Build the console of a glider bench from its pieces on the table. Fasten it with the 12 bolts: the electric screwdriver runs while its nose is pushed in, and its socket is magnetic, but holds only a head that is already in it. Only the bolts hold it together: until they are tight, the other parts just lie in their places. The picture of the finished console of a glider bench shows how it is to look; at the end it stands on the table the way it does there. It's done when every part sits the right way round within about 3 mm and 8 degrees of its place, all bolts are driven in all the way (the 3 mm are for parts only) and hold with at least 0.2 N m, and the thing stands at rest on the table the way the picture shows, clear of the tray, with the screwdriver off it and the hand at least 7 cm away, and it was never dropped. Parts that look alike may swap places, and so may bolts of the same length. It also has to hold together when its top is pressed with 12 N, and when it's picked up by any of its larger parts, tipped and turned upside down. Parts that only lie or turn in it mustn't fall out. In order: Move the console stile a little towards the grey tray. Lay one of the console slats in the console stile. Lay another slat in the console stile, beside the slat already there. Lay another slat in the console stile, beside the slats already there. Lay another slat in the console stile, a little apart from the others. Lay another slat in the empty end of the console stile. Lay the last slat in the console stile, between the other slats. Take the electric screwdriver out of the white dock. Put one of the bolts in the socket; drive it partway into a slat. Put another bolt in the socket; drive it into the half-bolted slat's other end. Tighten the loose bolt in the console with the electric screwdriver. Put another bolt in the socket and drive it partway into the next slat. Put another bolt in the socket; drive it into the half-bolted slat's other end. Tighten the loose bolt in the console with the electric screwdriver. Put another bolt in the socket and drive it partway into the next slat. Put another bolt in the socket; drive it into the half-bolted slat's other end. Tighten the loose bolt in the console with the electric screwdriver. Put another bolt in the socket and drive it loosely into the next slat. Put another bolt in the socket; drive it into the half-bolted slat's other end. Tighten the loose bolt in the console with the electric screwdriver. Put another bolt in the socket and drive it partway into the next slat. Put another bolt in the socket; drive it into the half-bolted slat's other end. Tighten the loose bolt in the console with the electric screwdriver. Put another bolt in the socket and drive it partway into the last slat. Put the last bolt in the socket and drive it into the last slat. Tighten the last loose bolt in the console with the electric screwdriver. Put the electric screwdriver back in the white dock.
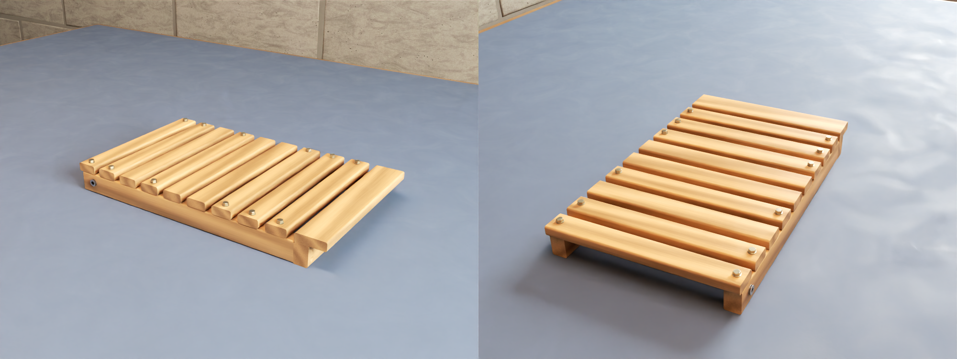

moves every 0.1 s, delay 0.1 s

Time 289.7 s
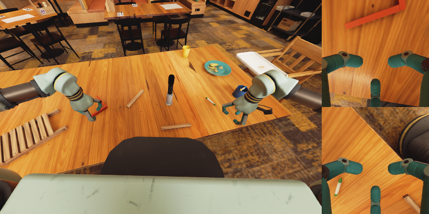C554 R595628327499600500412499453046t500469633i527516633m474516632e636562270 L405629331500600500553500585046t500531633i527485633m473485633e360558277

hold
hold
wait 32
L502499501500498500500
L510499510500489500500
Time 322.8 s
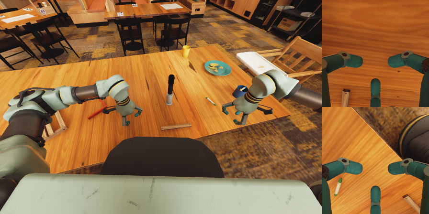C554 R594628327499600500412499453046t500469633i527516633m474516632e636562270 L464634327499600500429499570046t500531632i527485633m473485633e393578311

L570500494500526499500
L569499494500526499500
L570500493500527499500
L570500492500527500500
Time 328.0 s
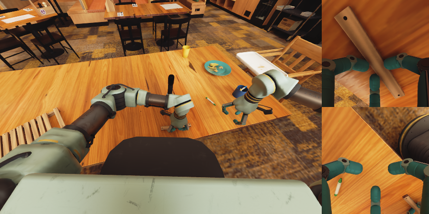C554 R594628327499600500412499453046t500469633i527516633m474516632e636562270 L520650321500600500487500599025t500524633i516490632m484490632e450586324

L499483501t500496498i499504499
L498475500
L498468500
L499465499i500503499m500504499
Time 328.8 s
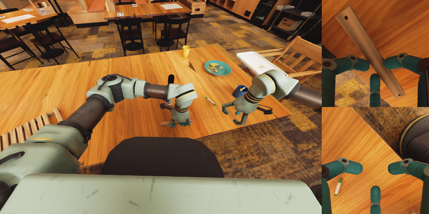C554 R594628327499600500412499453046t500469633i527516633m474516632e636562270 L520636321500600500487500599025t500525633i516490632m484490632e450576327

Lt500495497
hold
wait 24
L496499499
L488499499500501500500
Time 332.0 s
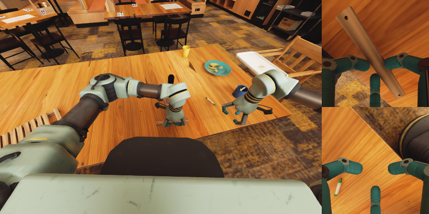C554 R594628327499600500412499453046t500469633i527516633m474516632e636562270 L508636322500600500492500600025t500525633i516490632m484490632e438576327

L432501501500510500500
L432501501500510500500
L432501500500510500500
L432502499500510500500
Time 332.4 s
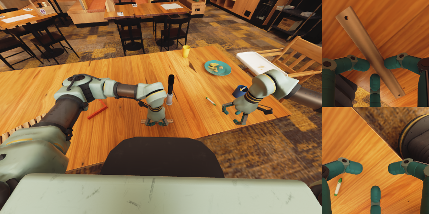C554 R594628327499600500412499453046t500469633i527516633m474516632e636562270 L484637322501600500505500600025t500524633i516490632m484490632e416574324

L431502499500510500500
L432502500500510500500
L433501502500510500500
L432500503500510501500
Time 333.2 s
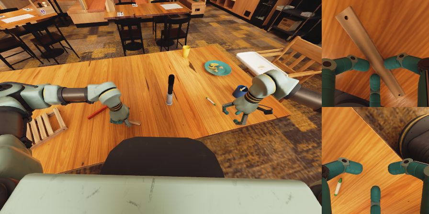C554 R595628327499600500412499453046t500469633i527516633m474516632e636562270 L438638324500600500528500596025t500524633i516490632m484490632e376566300

L430502502500510500500
L430503503500510500500
L431503503500510500500
L431502503500510501500
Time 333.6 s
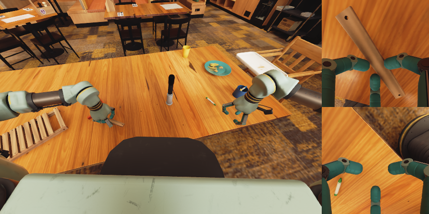C554 R595628327499600500412499453046t500469633i527516633m474516632e636562270 L415640326501600500539500592025t500524633i516490632m484490632e364562284

L431501502500511501500
L431500502500511501500
L431500503501510500500
L432499503501510500500
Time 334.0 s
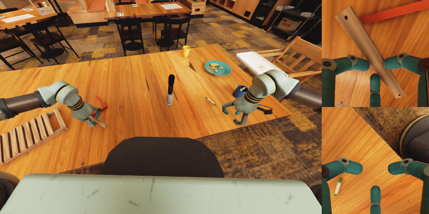C554 R595628327499600500412499453046t500469633i527516633m474516632e637562271 L395640327500600500549500587025t500524633i516490632m484490632e358559271

L432499504501510500500
L431499503500510500500
L430500504500510501500
L430500502500510501500
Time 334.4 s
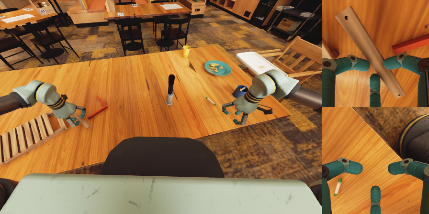C554 R595628327499600500412499453046t500469633i527516633m474516632e637562271 L372640329501600500558500581025t500524633i516490632m484490632e356558264

L431501500500511501500
L432501499500511500500
L436501500501510500500e502499507
L447500500501508501500
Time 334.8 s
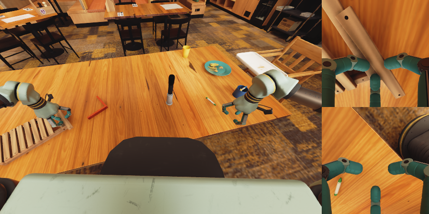C554 R595628327499600500412499453046t500469633i527516633m474516632e637562271 L349642329501600499568500574025t500524633i516490632m484491632e356558263

L460498500501507501500t500494497i499504499m501504499
L473498499
L483497499500503501500t500495498i496503498m504503498
L491498499
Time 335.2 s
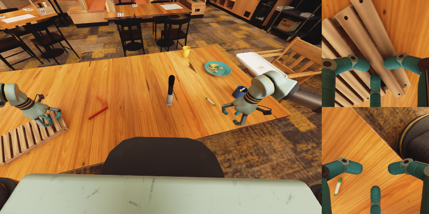C554 R595629327499600500412499453046t500469633i527516633m474516632e637562271 L337642329500600500572500569024t500524633i515491632m485491632e356559265

hold
hold
Li499503499
Lt500496499i499501499m502502499
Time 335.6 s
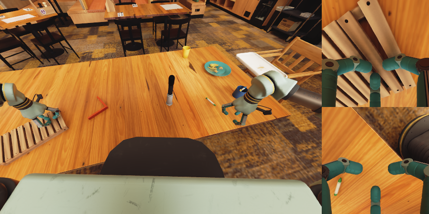C554 R595629327499600500412499453046t500469633i527516633m474516632e637562271 L336642329500600500573500569016t500520631i513493630m488493631e356559266

Lt500499502i504498502m496498502
L501498499500500499500
Li503498502
hold
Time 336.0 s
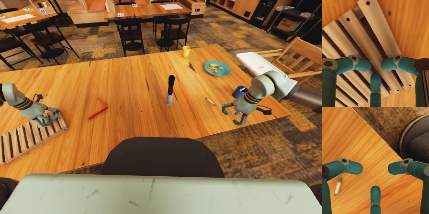C554 R595629327499600500412499453046t500469633i527516633m474516632e637562271 L336642329501600500573500569020t500519633i516491632m484492632e356559266

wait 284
L500496499
L501498499
hold
hold
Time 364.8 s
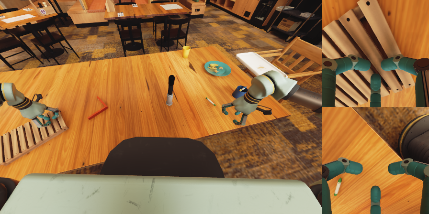C554 R595629327499600500412499453046t500469633i527516633m474516632e637562271 L336642329501600500573500569021t500519633i516491632m484491632e356559266

hold
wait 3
L500495499
L500490500t500504500i504497500m496497500
L500477499t500512500i511493500m489493500
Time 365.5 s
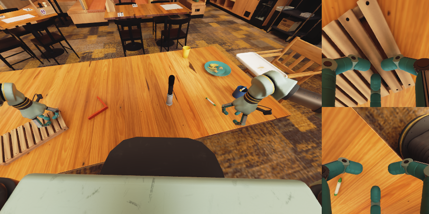C554 R595629327499600500412499453046t500469633i527516633m474516632e637562271 L336641329501600500573500569023t500520633i517491632m483491632e356559265

L505466499t500512501
L521465499
L539473499t500502499
L555485500
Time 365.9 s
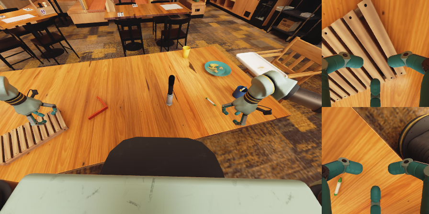C554 R595629327499600500412499453046t500469633i527516633m474516632e637562271 L344631329501600500573500569046t500531633i527484632m473484632e355556262

L564493500t500500499
L568496499
L568496499500500500500
L568496500
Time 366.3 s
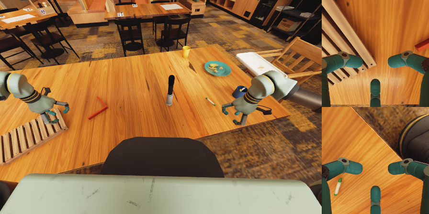C554 R595629327499600500412499453046t500469633i527516633m474516632e637562271 L363630329500600500573500569046t500531632i527484632m473484632e355556261

L567498501
L567499501
L566499501e509501528
L564498501
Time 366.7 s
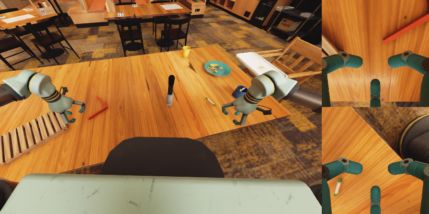C554 R595629327499600500412499453046t500469633i527516633m474516632e636563271 L388630330500600500573500569046t500531632i527484632m473484632e357557267

L560498501
L549499502
L535500502
L519500501
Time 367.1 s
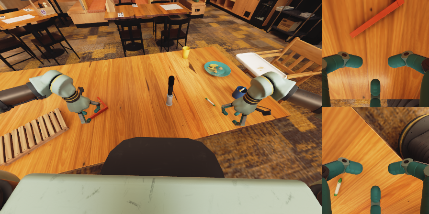C554 R595630327499600500412499453046t500469633i527516633m474516632e636563271 L403631331500600500573500569046t500531632i527484632m473484632e360558276

hold
hold
hold
hold
hold
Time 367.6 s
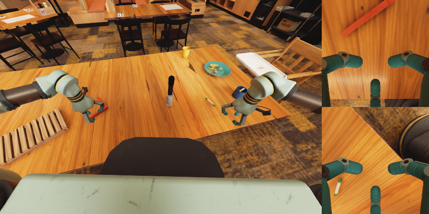C554 R595630327499600500412499453046t500469633i527516633m474516632e636563271 L405631331500600500573500569046t500531632i527484632m473484632e361559277

hold
hold
hold
hold
hold
hold
L500498499
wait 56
Rt500494505i505503505m494503505
Rt500479513i519511513m481511513
Rt500466514i530517515m470517515
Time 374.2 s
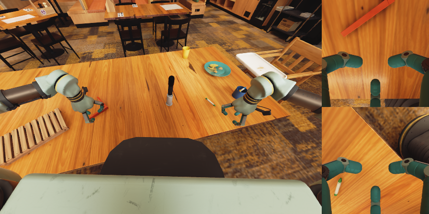C554 R595630327499600500412499453061t500461639i533519639m467519639e636563271 L405631331500600500573500569046t500531632i527484632m473484632e361559277

Rt500459508i534519509m466519509
Rt500471501
Rt500484498i515509498m485509498
hold
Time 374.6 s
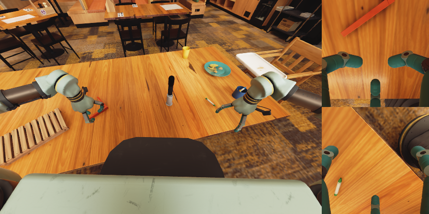C554 R595630327499600500412499453141t500420647i567539648m433539648e636563271 L405631331500600500573500569046t500531632i527484632m473484632e361559277

hold
Rt500499500
hold
hold
hold
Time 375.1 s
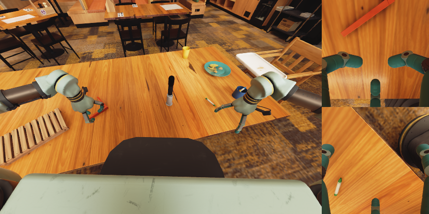C554 R595630327499600500412499453142t500418647i571541647m429541646e636563271 L405631331500600500573500569046t500531632i527484632m473484632e361559277

hold
R499494500t500507500i494497500m506496500
R497481501t500512500i490494500m511494500
R494465503t500511500i490494500m510494500
R492451504t500509500i491495500m510494500
R490442504t500506500i491495500m510494500
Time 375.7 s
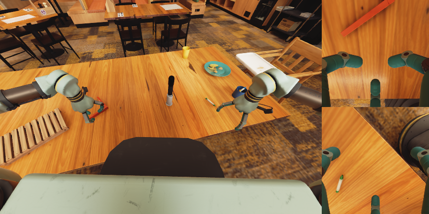C554 R593621328499600500412499453121t500431647i559534647m441534647e636560272 L405631331500600500573500569046t500531632i527484632m473484632e360559277

R488437504t500505500i491494500m510494500
R487435504t500505500i491495500m510494500
R488433505t500507500i491495500m510494500
R487433506t500508500i490495500m510494500
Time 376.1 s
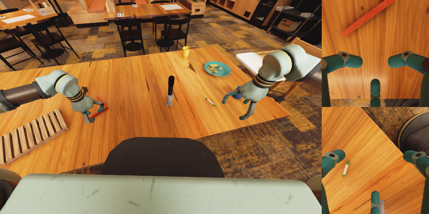C554 R589600330499600500412499453098t500439647i548528647m454527647e634552276 L405631331500600500573500569046t500531632i527484632m473484632e361559277

R484435507t500508500i490494500m510494500
R477441510500498500500t500508500i490494500m505497500
R465452515500494500500t500509500i496497500m504498500
R454465522500489500500t500509500i495497500m504498500
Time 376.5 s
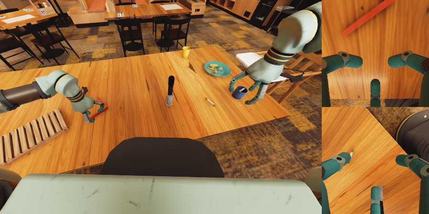C554 R584582333499600500412499452078t500448647i538522647m462522647e629542285 L405631331500600500573500569046t500531632i527484632m473484632e361559277

R446479527500486500500t500511500
R442490529500486500500t500505499i490494498m509495498
R440498529500486500500t500515496i479488493m521488493
R440501529500486500500t500502500i501501500m499501500
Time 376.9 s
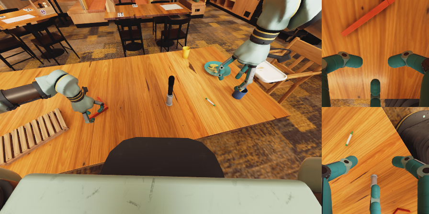C554 R566575342499600500421499439060t500458647i531518646m469518646e616537300 L405631331500600500573500569046t500531632i527484632m473484632e361559277

R441500530501485500500m493504502
R441498531501485500500
R440497529501485500500
R439498529501486500500
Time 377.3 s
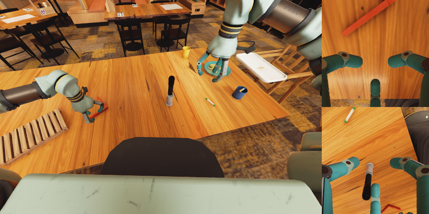C554 R544575354500600499434499425063t500460647i534520647m466520647e598534313 L405631331500600500573500569046t500531632i527484632m473484632e361559277

R439501529501486500500
R441506530501487500500
R444515529501490500500
R451521526501494501500
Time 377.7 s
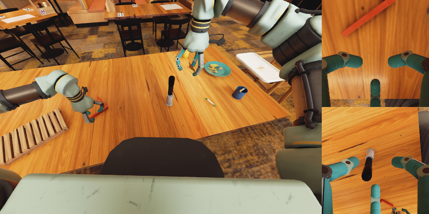C554 R523577364500600499446500416063t500460647i534520647m466520647e578533322 L405631331500600500573500569046t500531632i527484632m473484632e361559277

R461523519501497501500
R474519512
R486512505
hold
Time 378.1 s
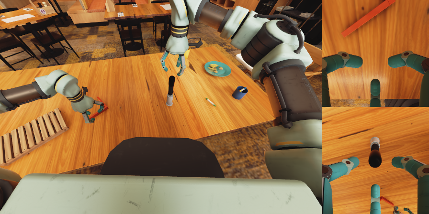C555 R513584369500600499448499414063t500460647i534520647m466520647e567537325 L405631331500600500573500569046t500531632i527484632m473484632e361559277

hold
hold
hold
hold
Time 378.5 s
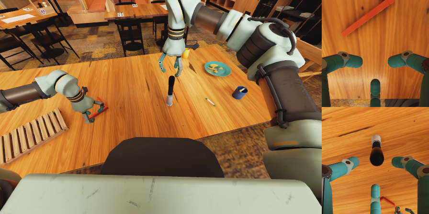C554 R512585370500600500448500415063t500460647i534520647m466520647e567537326 L405631331500600500573500569046t500531632i527484632m473484632e361558277

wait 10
R503506497
R505518495
R506531494499500499500
R506539494
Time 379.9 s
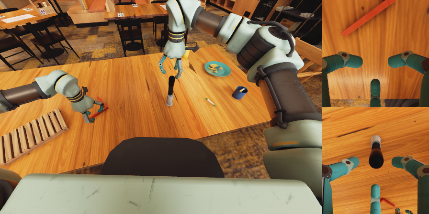C554 R513590369500600500448500415063t500460647i534520647m466520647e569541326 L405631331501600500573500569046t500531632i527484632m473484632e361559277

R503543495
R501546496
R500545497
R501543498t500501500i499499500m501499500
